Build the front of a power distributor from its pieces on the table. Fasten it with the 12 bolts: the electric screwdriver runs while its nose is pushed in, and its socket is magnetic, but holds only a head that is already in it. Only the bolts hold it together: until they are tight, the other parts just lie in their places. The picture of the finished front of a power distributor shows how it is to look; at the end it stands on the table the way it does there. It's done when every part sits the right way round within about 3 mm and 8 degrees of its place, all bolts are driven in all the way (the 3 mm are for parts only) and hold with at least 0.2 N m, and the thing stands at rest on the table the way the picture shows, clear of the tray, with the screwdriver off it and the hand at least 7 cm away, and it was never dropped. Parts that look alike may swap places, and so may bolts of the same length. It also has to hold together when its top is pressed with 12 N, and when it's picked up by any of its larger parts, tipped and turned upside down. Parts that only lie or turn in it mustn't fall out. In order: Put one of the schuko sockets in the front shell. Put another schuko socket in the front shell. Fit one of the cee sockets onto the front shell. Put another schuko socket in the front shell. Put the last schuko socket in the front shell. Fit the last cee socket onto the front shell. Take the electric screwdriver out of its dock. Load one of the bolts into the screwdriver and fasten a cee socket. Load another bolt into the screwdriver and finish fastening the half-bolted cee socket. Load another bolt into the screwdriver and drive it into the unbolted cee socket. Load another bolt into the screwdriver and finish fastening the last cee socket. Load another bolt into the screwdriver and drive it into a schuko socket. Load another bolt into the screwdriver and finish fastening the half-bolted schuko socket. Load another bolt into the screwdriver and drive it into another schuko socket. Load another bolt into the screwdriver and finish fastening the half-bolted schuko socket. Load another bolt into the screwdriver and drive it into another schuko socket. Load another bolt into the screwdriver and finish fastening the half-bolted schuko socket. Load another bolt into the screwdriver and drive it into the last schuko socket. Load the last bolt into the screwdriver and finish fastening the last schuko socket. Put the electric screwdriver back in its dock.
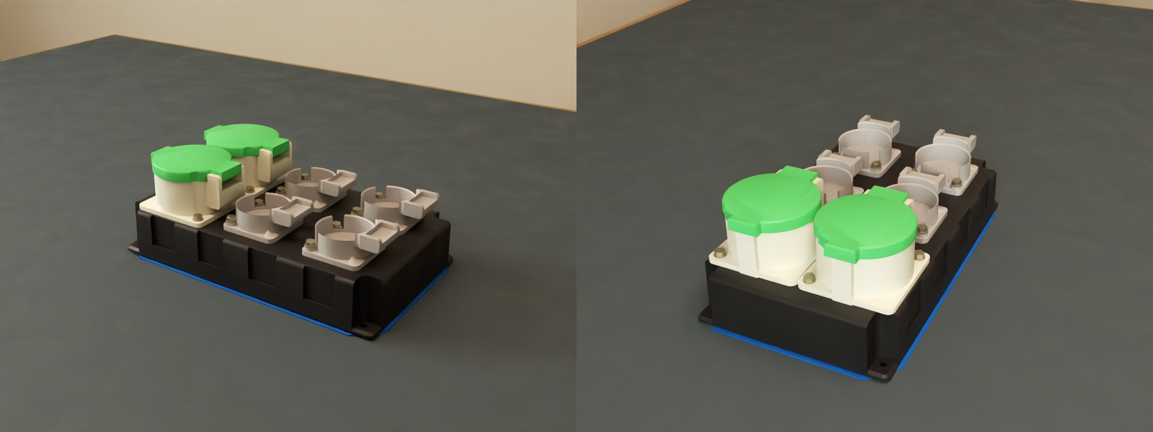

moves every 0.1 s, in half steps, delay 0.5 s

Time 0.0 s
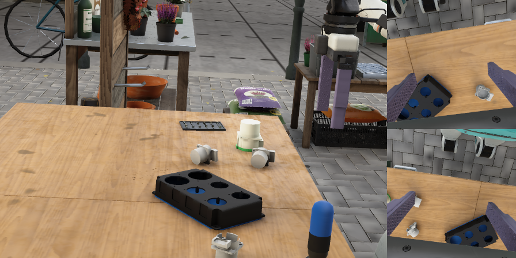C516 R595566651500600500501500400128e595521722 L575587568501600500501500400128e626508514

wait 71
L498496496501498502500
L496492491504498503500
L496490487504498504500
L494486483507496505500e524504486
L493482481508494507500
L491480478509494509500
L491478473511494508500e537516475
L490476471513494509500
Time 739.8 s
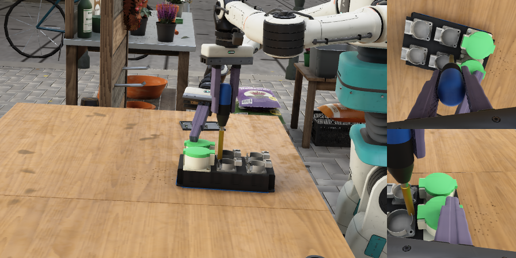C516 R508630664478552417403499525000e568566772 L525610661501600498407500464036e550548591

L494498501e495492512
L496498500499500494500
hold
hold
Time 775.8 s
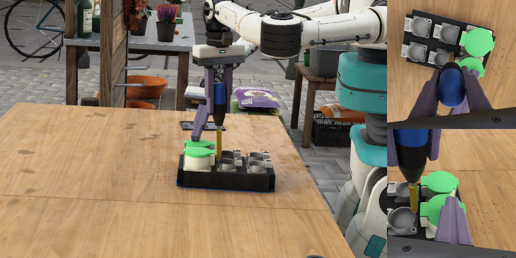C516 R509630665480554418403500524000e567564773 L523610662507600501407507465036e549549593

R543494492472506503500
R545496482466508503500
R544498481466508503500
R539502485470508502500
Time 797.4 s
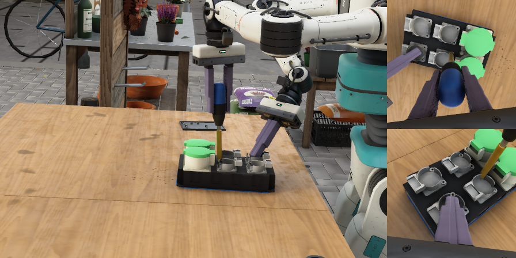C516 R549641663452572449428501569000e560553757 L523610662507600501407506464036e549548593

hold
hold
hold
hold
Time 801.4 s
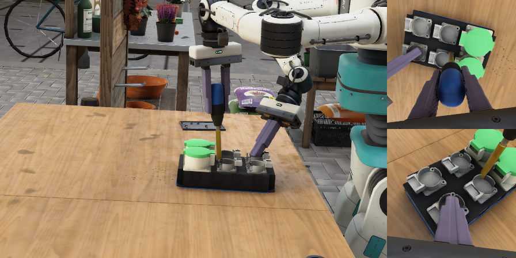C516 R549641663452572449428501569000e560553757 L522610661510600502407510465036e549548593

hold
hold
hold
hold
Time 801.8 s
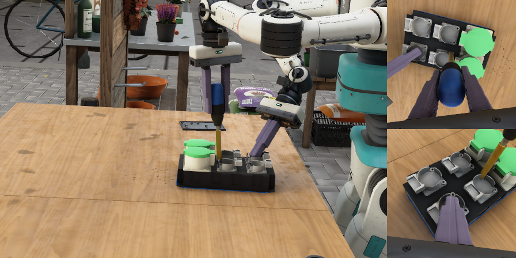C516 R549641663452572449428501569000e560553757 L522610661510600502407510465036e549548593

hold
hold
hold
hold
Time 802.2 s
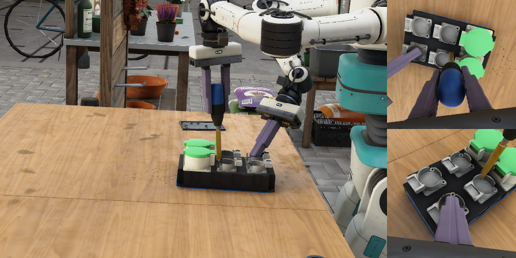C516 R549641663452572449428501569000e560553757 L522610661510600502407510465036e549548593

hold
hold
hold
hold
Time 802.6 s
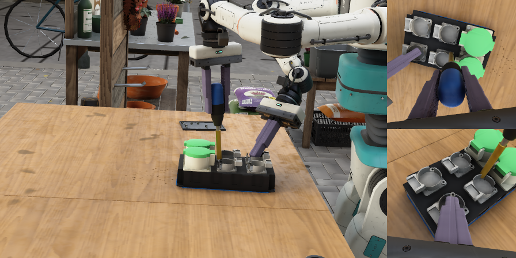C516 R549641663452572449428501569000e560553757 L522610661510600502407510465036e549548593

hold
hold
hold
hold
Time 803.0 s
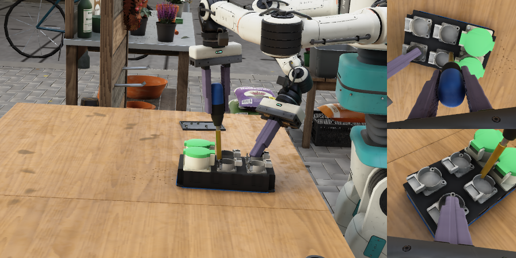C516 R549641663452572449428501569000e560553757 L522610661510600502407510465036e549548593

hold
hold
hold
hold
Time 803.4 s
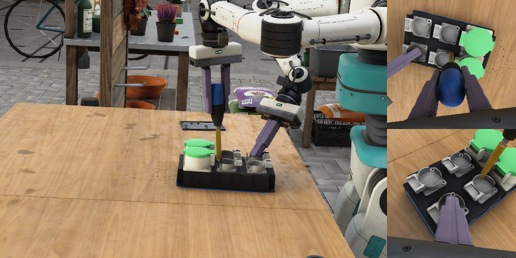C516 R549641663452572449428501569000e560553757 L522610661510600502407510465036e549548593

hold
hold
hold
hold
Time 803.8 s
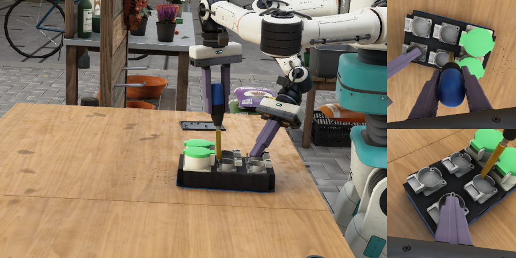C516 R549641663452572449428501569000e560553757 L522610661510600502407510465036e549548593

hold
hold
hold
hold
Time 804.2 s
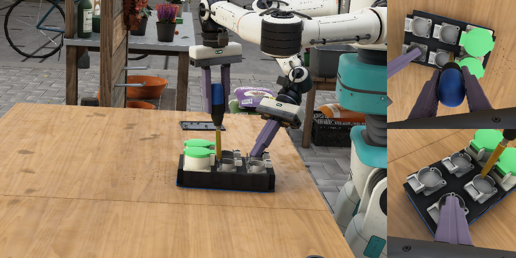C516 R549641663452572449428501569000e560553757 L522610661510600502407510465036e549548593

hold
hold
hold
hold
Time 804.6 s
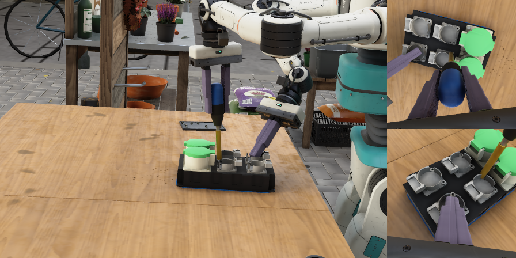C516 R549641663452572449428501569000e560553757 L522610661510600502407510465036e549548593

hold
hold
hold
L493496499504498494500
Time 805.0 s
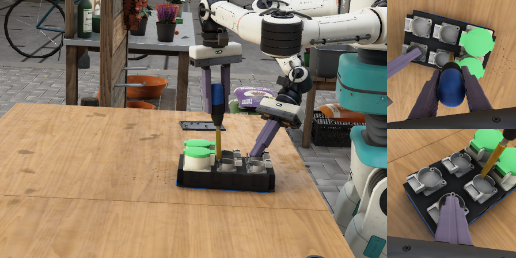C516 R549641663452572449428501569000e560553757 L522610661510600502407510465036e549548593

L490496498
L489496496505498491500
L489496496
L489498496505500491500
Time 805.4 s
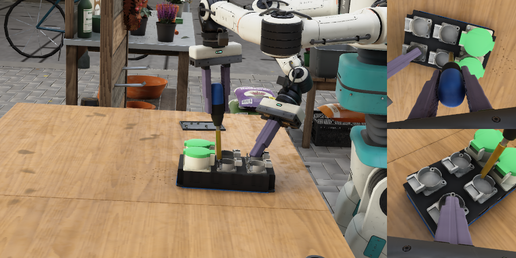C516 R549641663452572449428501569000e560553757 L522610661510600502407510465036e549548593

L487498495506500490500
hold
R501534502
hold
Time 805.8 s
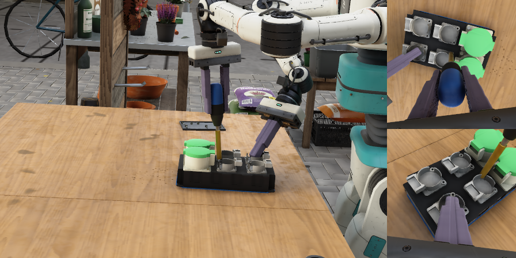C516 R549641663452572449428501569000e560553757 L521610661511599502407511465036e549549593

hold
hold
hold
hold
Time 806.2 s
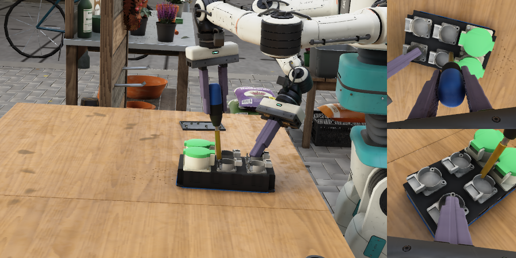C516 R549641663452572449428501569000e560553757 L521610661513599503407513466036e549549593

hold
hold
hold
hold
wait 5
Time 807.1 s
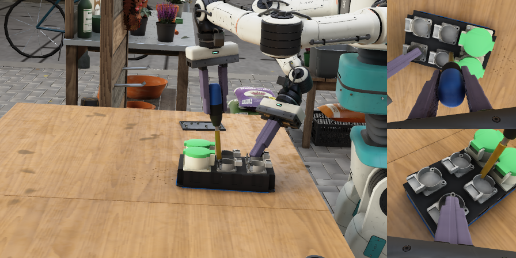C516 R549641663452571449428501569000e560553757 L521610661513599503407513466036e549549593

hold
hold
hold
hold
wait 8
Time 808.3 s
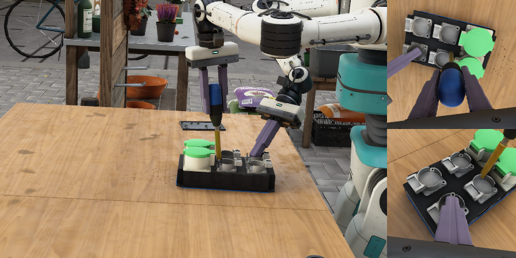C516 R549641663452571449428501569000e560553757 L521610661513599503407513466036e549549593

hold
hold
hold
hold
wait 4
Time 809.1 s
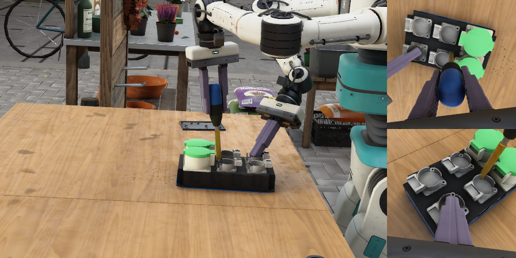C516 R549641663452571449428501569000e560553757 L521610661513599503407513466036e549549593

hold
hold
hold
hold
hold
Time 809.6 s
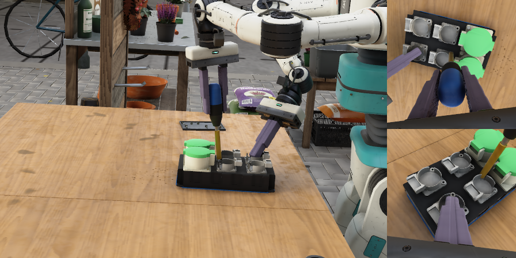C516 R549641663452571449428501569000e560553757 L521610661513599503407513466036e549549593

hold
L489498496
L488498495505498491500
L486498494
L486498494506498490500
L483498493
L483498493505496488500
L483500493
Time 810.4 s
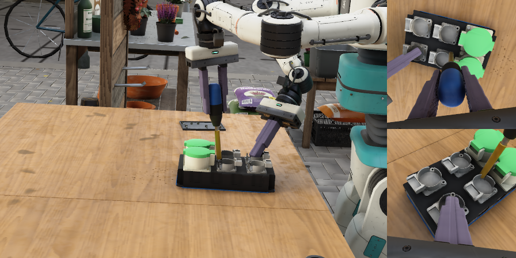C516 R549641663452571449428501569000e560553757 L520610661513599503407513466036e549549593

L485500492506498490500
hold
hold
hold
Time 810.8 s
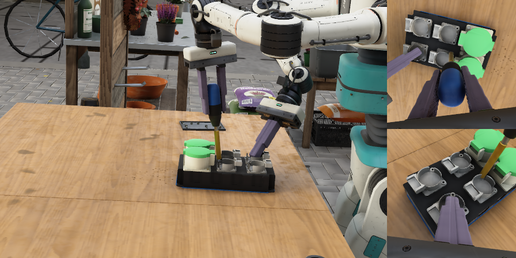C516 R549641663452571449428501569000e560553757 L520610661515599504407515466036e549549593

L486500494
hold
hold
hold
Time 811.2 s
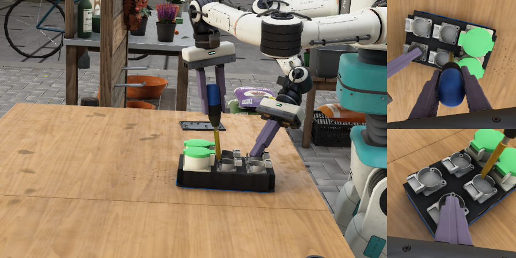C516 R549641663452571449428501569000e560553757 L520610660516599505407516466036e549549594

hold
hold
hold
hold
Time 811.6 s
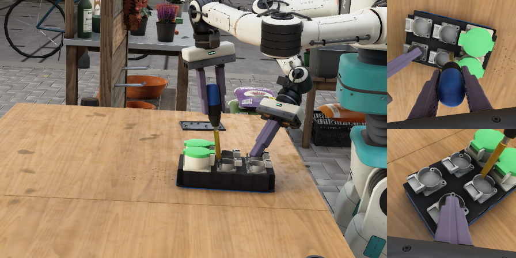C516 R549641663452571449428501569000e560553757 L520610661516599505407516466036e549549594

hold
hold
hold
hold
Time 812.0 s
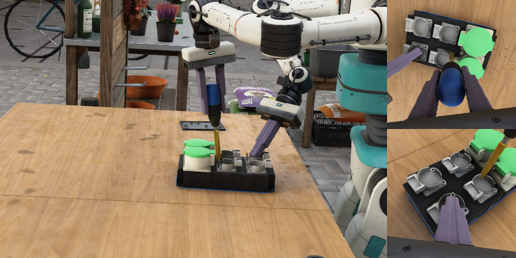C516 R549641663452571449428501569000e560553757 L520610661516599505407516466036e549549594

hold
hold
hold
hold
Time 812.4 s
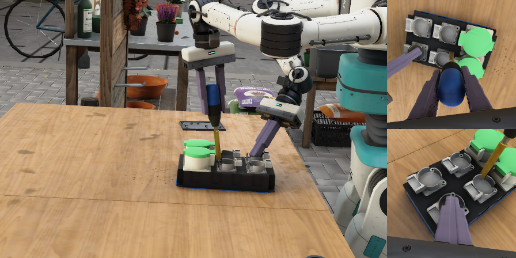C516 R549641663452571449428501569000e560553757 L520610661516599505407517466036e549549594

hold
hold
hold
hold
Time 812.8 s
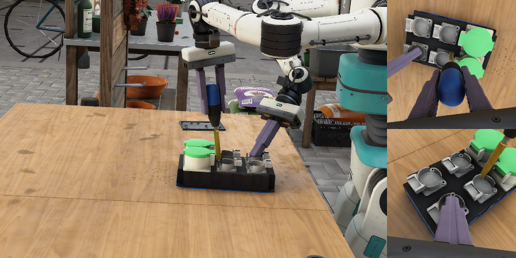C516 R549641663452571449428501569000e560553757 L520610660516599505407516466036e549549594

hold
hold
hold
hold
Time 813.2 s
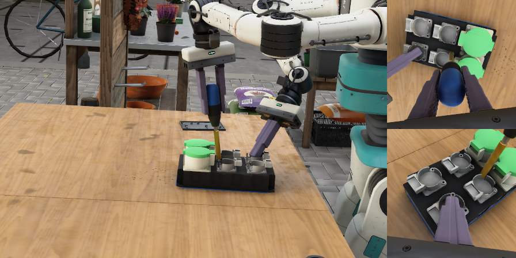C516 R549641663452571449428501569000e560553757 L520610660516599505407516466036e549549593

hold
hold
hold
hold
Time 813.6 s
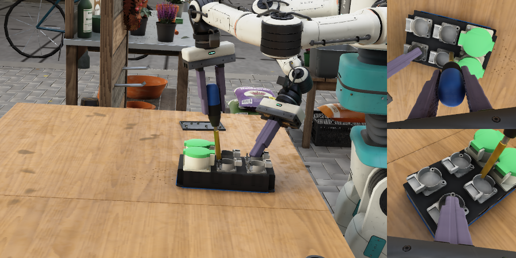C516 R549641663452571449428501569000e560553757 L520610660516599505407517466036e549549593

hold
hold
hold
hold
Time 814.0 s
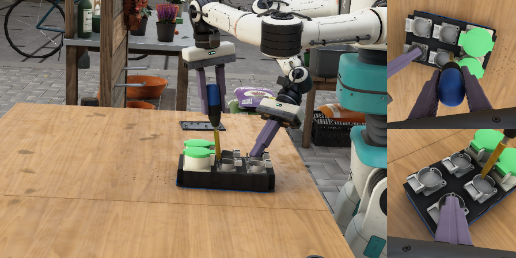C516 R549641663452571449428501569000e560553757 L520610660516599505407516466036e549549593

hold
hold
hold
hold
